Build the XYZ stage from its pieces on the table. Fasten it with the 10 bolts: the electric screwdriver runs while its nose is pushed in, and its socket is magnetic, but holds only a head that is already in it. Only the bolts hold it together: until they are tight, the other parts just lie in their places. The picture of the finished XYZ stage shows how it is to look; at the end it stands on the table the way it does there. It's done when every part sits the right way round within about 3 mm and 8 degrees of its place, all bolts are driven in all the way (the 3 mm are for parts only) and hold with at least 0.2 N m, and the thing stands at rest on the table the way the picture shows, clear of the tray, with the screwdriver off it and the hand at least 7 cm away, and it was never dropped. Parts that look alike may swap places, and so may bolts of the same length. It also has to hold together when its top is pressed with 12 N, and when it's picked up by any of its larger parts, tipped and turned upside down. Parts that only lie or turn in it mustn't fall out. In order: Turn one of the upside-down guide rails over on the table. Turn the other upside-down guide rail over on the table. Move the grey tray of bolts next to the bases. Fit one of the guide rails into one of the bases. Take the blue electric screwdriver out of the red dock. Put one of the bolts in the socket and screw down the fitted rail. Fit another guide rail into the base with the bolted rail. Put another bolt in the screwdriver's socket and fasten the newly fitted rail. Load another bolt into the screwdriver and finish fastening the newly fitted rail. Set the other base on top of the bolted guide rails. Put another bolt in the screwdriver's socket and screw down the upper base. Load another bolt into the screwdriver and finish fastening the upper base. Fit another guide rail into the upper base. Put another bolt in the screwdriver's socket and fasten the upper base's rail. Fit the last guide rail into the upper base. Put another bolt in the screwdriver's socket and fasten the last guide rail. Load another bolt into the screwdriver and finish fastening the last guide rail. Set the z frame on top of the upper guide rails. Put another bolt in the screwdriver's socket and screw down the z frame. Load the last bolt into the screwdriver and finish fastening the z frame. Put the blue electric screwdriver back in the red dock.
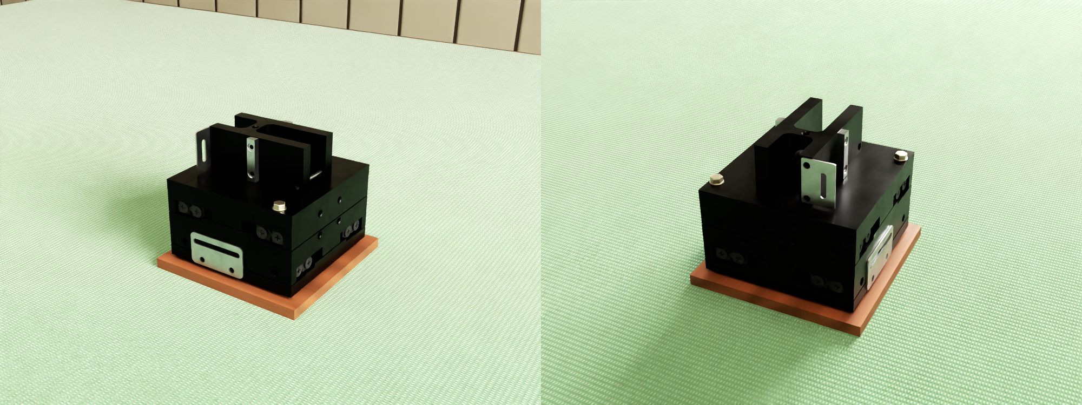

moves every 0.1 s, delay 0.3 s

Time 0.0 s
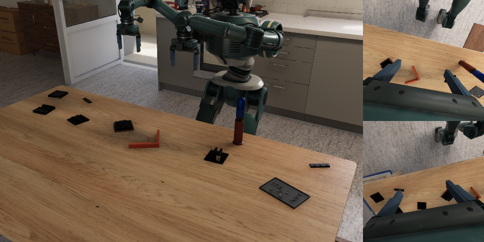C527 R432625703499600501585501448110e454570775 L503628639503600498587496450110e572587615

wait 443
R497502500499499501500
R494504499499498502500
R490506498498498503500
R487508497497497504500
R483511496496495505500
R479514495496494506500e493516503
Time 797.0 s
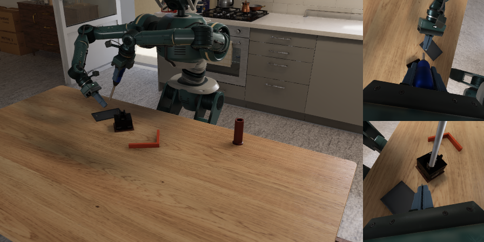C527 R407677642569567471471489405002e371610729 L426637631463588530543487589035e519581593

R504496497504505493500
R501499499
hold
hold
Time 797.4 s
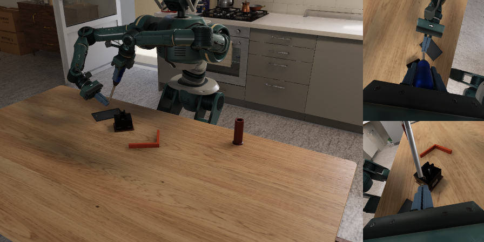C527 R410674640577555467455508411002e371612728 L426636631463588530543487589035e519582594

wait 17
L499501501
L497504502
L495507504
L496506503
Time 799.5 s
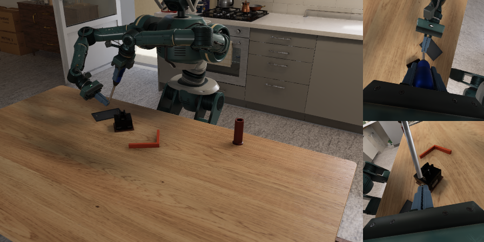C527 R410674640577554466455509411002e371612728 L426637631463588530543487589035e519582594

R500499500 L497504502
L499503501
L499503501499504501500
L499502501494515504500
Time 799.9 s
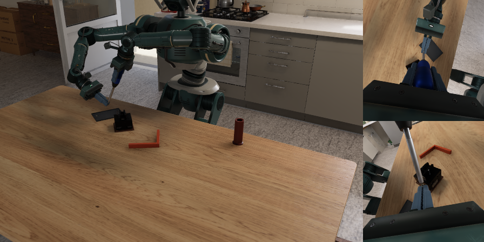C527 R410674640577554466455509411002e371612728 L424639632463588530543487589035e517583594

L499501501489525508500e498504499
L500501502487529510500
L501501501487530510500
L500501500487530509500
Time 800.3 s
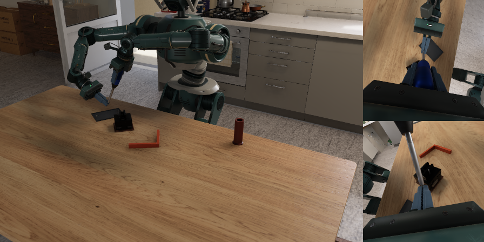C527 R410674640577555467455509411002e371612728 L424640632464588531552492585035e516584594

L500501500487530509500
L500500500487529509500
L500499500487530509500
L500499500487530509500
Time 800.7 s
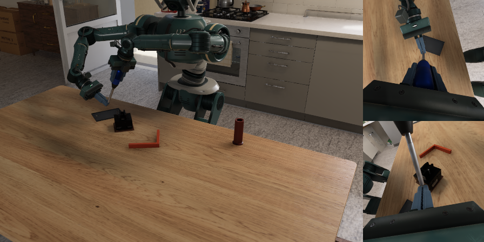C527 R410674640577554466455509411002e371611728 L424641632465589529582515555035e516587593

L499500501487530510500
L500500501487530510500e500504499
L500500501487530510500
L500501500488529510500
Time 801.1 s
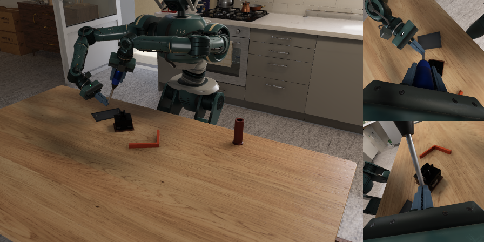C527 R410674640577554466455509411002e371611728 L424641632465590527594533511035e516590592

L500501500489526508500
L499501501493515505500
L499501501498505502500
hold
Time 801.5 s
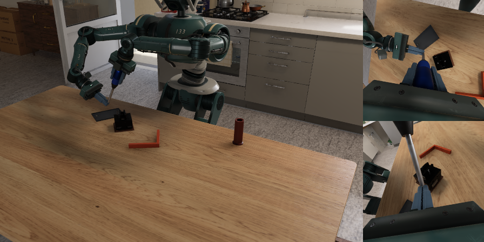C527 R410674640577555466455509411001e371611728 L425641632464590526583543464035e516593592

hold
hold
hold
hold
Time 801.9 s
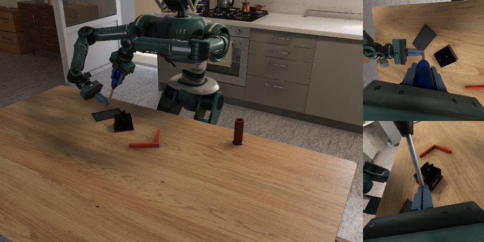C527 R410674640577555467455509411002e371611728 L424641632464590525575544450035e516594592

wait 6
R502498500499500500514 L500499500
R502499500499500500507
hold
hold
hold
hold
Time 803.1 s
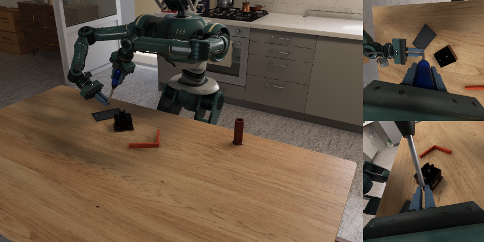C527 R410674640577555466455508411008e371611729 L425641632464590525575544450035e516594591

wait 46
R500499500 L500498500
R499498501 L502496500
R498498501 L504493499499500499500
R499497499 L507489499498500497500
R503496495500499501500 L510489501495500493500
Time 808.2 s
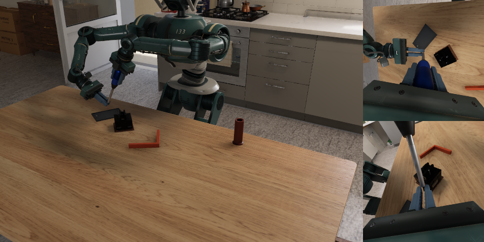C527 R410674640577554466455508411008e371611729 L424641632464590525575544451035e516594591

R513497488499499503500 L515497508489500485500
R523499481499499504500 L520507514485500479500e472471521
R530500477499498505500 L520513515484500478500
R532501476499498505500 L518514512486500481500
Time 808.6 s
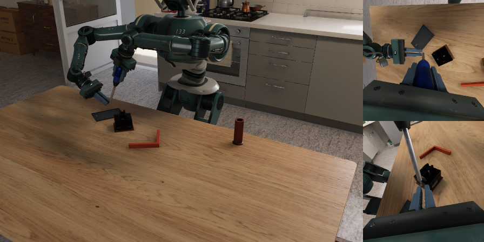C527 R411673638576555467455508411008e371611727 L428638632471594520578535448035e513587594

R529504478498498505500 L511511507491501488500
R521506484 L504506503
R512506491499500502500e503498486 L501502501499500499500
R505505496
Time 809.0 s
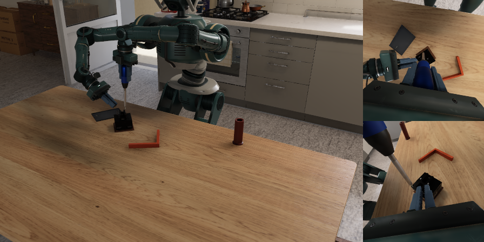C527 R424673629573560468458503410008e373610716 L436643638501600499583499445035e502580602

hold
R500502500
hold
hold
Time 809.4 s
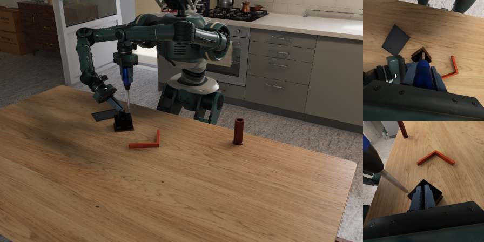C527 R428675625572561467458501409008e373610712 L437644638503600497583496444035e501579603

L500499500
hold
hold
hold
hold
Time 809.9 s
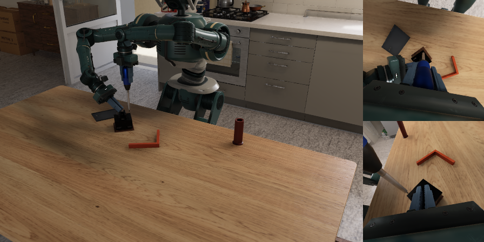C527 R428675625572561467458501409008e373610712 L437644638503600497583496444035e501579603

hold
hold
hold
hold
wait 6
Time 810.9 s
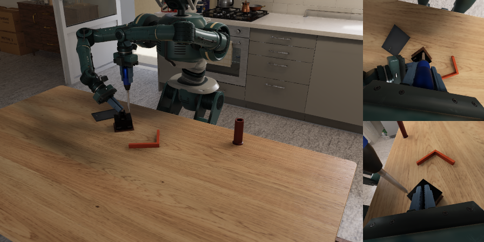C527 R428675625572561467458501409008e373610712 L437644638503600497583496444035e501579602

hold
hold
hold
hold
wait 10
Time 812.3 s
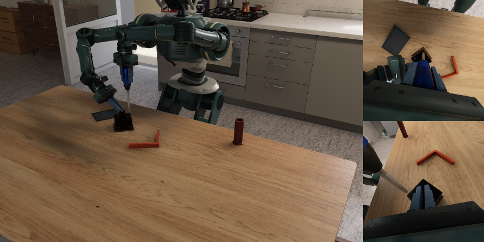C527 R428675625572561467458501409008e373610712 L437644638503600497583496444035e501579602

hold
hold
hold
hold
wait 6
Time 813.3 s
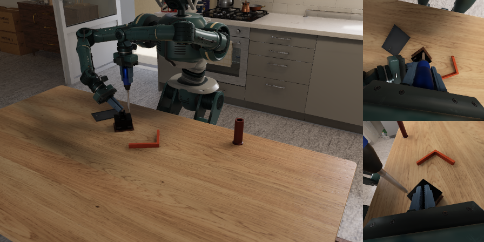C527 R428675625572561467458501409008e373610712 L437644638503600497583496444035e501579602

hold
hold
hold
hold
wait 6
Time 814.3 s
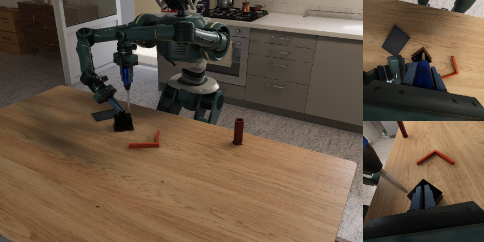C527 R428675625572561467458501409008e373610712 L437644638503600497583496444035e501579602

hold
hold
hold
hold
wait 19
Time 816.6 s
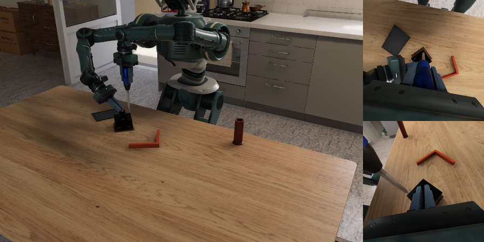C527 R428675625572561467458501409008e373610712 L437644638503600497583496444035e501579602

hold
hold
hold
hold
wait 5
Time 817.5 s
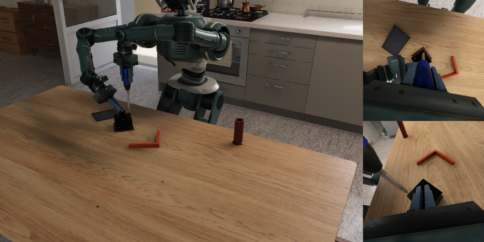C527 R428675625572561467458501409008e373610712 L437644638503600497583496444035e501579602

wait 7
R500502500 L501501500
R500505501500499499500 L501503500
R500505501 L501504500
R500504500 L501504501
R500503500 L501503500
R500503500 L500502500
L500502500
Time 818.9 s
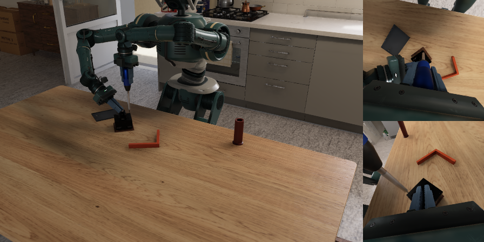C527 R428677625573561468459501409008e374611712 L437646638503600497583496444035e501580602

L500502500
L500502500
R500503501501500501500
L499501500
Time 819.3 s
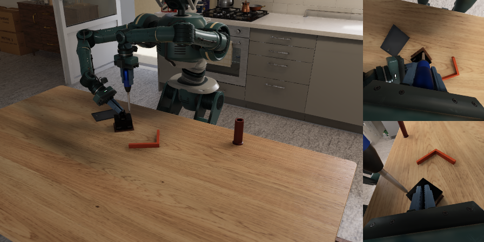C527 R428677625573560468459501409008e374612712 L437647638503600497583496444035e501581602

L499502500
hold
hold
hold
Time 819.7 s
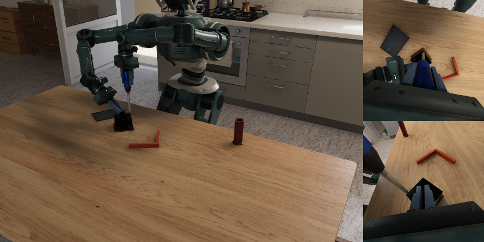C527 R428677625573561468459501409008e374611712 L437647638503600497583496444035e501581602

hold
hold
L499500500
L499499500
L499499500
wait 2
L500500500
L500501500
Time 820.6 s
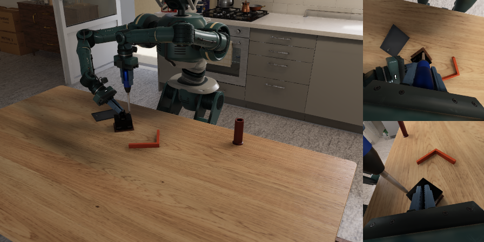C527 R428677625573561468459501409008e374611712 L437647638503600497583496444035e501581602

L500502500
L500501500501500500500
hold
hold
hold
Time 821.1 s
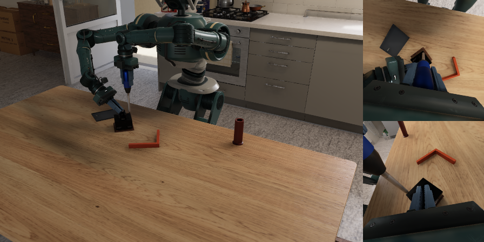C527 R428677625573561468459501409008e374611712 L437648638503600497583496444035e501581602

hold
hold
L500502500
L500504500
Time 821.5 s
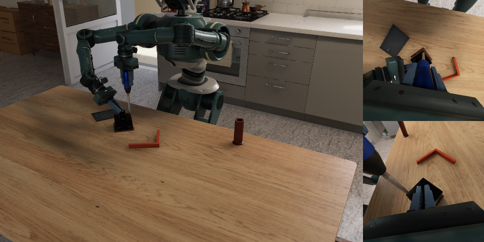C527 R428677625573561468459501409008e374611712 L437648638503600498583496444035e501581602

L500506501500501500500
L499506501
L500506500501501500500
L500506500
L500505500501501500500
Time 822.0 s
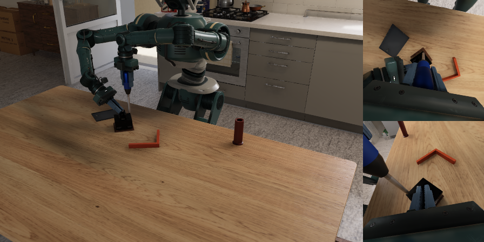C527 R428677625573561468459501409008e374611712 L437650638503600497583496444035e500582602

hold
L500504500501501500500
L500505500
L500505501501501500500
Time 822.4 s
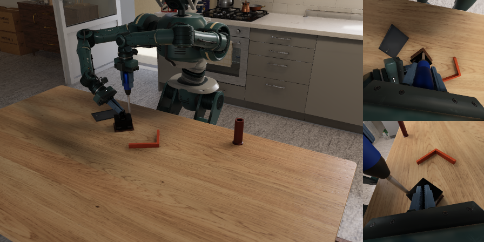C527 R428677625573561468459501409008e374611712 L437650638503600497582496443035e501583602

hold
L500505500501501500500
L500505500
L500505500501501500500
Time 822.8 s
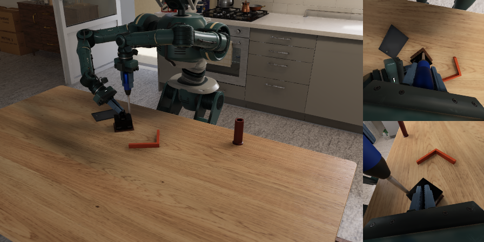C527 R428677625573561468459501409008e374611712 L437651638503600497582496442035e500583602

hold
L500506500501501500500
hold
L500505500501501500500
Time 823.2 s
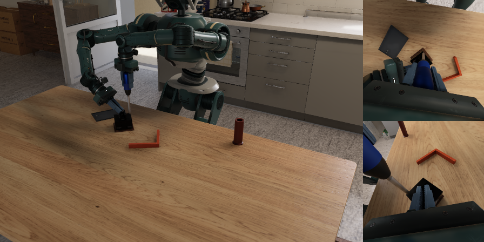C527 R428677625573561468459501409008e374611712 L437651638503600497581496441035e500583602

hold
L500505501501501500500
hold
L500505500501501500500
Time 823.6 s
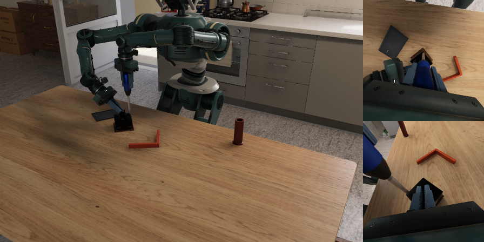C527 R428677625573561468459501409008e374611712 L437651638503600497580496441035e500583602

L500506500
L500505500501501500500
hold
L500505500501501500500
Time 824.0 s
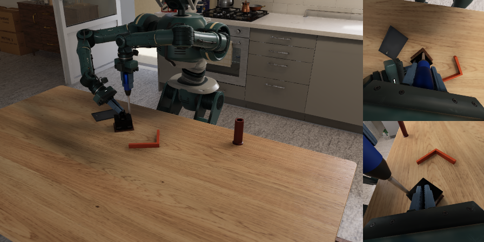C527 R428677625573561468459501409008e374611712 L437651638503600497580496440035e500583602

L500506500
L500506500501501500500
hold
L500505501501501500500
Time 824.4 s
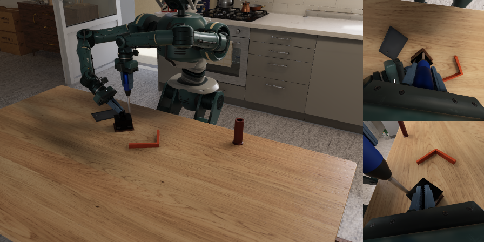C527 R428677625573561468459501409008e374611712 L437651638503600497579496439035e500584602

hold
L500505501501501500500
hold
L500506500501501500500
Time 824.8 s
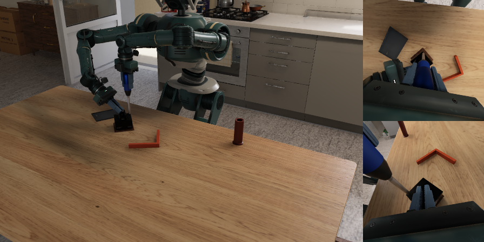C527 R428677625573561468459501409008e374611712 L437651638503600497578496438035e500584602

hold
L500505500501501500500
hold
L500505500501501500500
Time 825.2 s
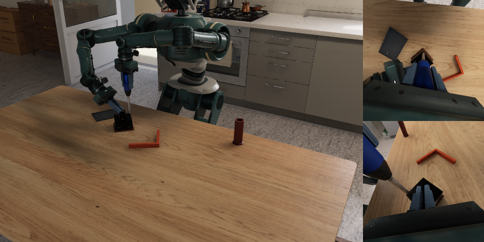C527 R428677625573561468459501409008e374611712 L437652638503600497578496437035e500584602

hold
L500506500501501500500
hold
L500505501501501500500
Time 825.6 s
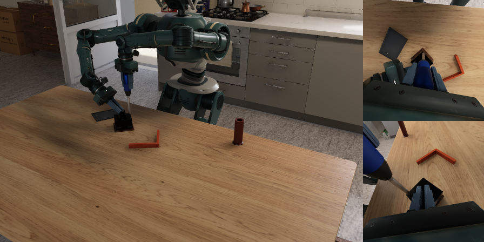C527 R428677625573561468459501409008e374611712 L437652638503600497577496436035e500584602

hold
L500505501501501500500
L500505500
L500506500501501500500
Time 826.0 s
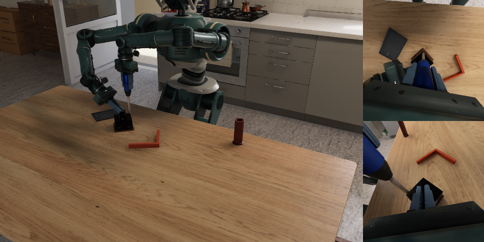C527 R428677625573561468459501409008e374611712 L437652638503600497576496436035e500584602

hold
hold
R500500500500500500500 L499499500500500500500
hold
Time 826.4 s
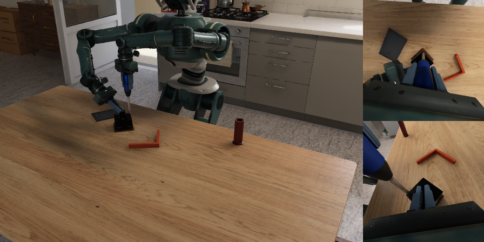C527 R428677625573561468459501409008e374611712 L437652638503600497576496435034e500584602

hold
L500503500
hold
hold
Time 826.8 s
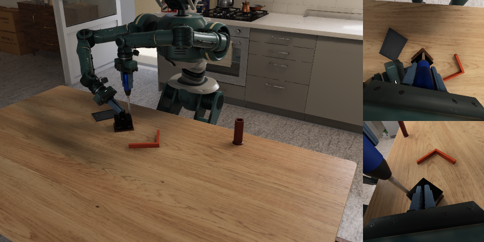C527 R428677625573561468459501409008e374612712 L437651638503600497576495435034e500584602

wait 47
R499501500
L500502499
R500502500 L500501499501499500500
L500499499500497500500
R500503499 L500495499500494501500
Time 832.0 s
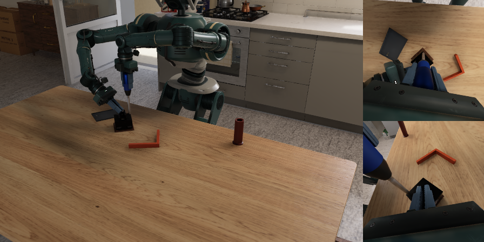C527 R428677625573561468459501409008e374611712 L437651638503600497576496435034e500584602

R500503500 L501490499500493501500
L504481496500494501500
R501501501 L510476493500496500500
R501496501 L516477488500498500500
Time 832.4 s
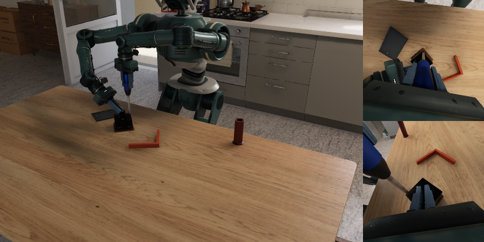C527 R428677625573560467459501409008e374612712 L437649638502600498581497441034e501583601

R500488500 L521480485
R500476500 L518486488
R501468501501501500500 L509492495
R497469504507506500500 L496496504
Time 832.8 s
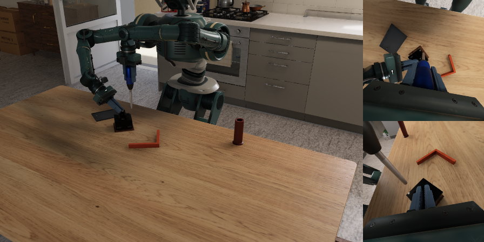C527 R428675625573561468459501409008e373610712 L443640633502600497583497444034e509578598

R492477508515511500500 L486498511500499500500
R486487513523518501500e501466505 L481497512501494501500
R482497516529524502500 L481495509503486503500
R481501518531529502500 L486491503505475505500
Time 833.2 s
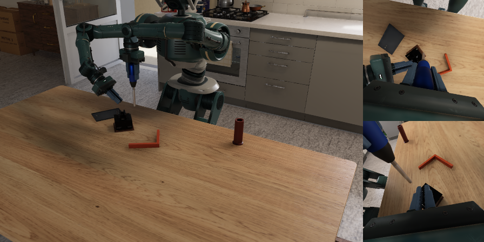C527 R427664626571563468453507412008e373604715 L444638633502600498583497444034e511578598

R481503520531531503500e503479507 L492489496507466507500e512493496
R480503520529533504500e500491511 L496486491510461507500
R480503519527534505500e499496511 L497486490512460506500
R480502519525536506500e500497511 L496486490513460505500
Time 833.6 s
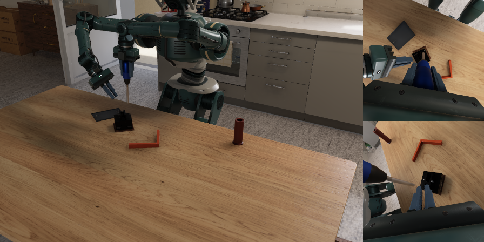C527 R419663634558577473426536444008e374590717 L437636636497600503595504468034e506577601

R480501519523537507500e500499510 L497487489514460504500
R480501520521538507500e500498508 L497486490516461503500
R480501519519538508500e501495506 L497486490517461502500
R479502519518539509500e500498505 L498487491518462500500
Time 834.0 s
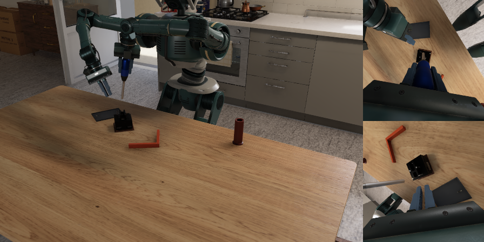C527 R410665643539590481409541503008e374587722 L435631632483597515595512528034e515575597

R479502519516540510500 L498487491518465499500
R480503518513539511500e500499503 L498488492515472500500
R483506517510536511500 L499493494510480500500
R487516513507528509500e499506498 L500496497506489500500
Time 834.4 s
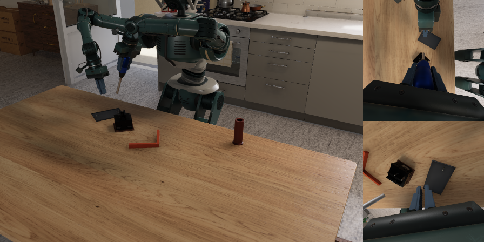C527 R400665653517598491428518567008e374586726 L433624628469591527560497580034e525574594

R492526508504518506500e497515494 L500497499
R497536504502509503500
R498540501
R499543501e497525491
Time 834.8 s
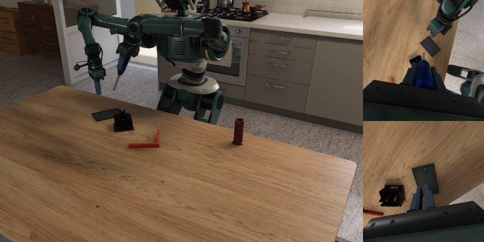C527 R395669659502600498457503590008e373586726 L433622626463588530544488589034e527574594

R500542500
R501534501e499521494
R501523500
R500511499
